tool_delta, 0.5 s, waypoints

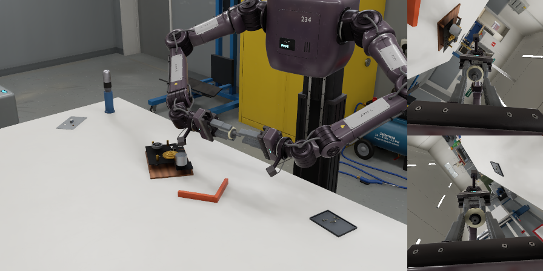R 79 658 1532, 79 3 -61, 29 87 41, 39. L 125 658 1497, -79 0 62, -31 -86 -40, 31. Base. Camera 842, 0 40 92, 100 1 0

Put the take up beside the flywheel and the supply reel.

R516510413452526495490 L499500473502500499500 B500500500
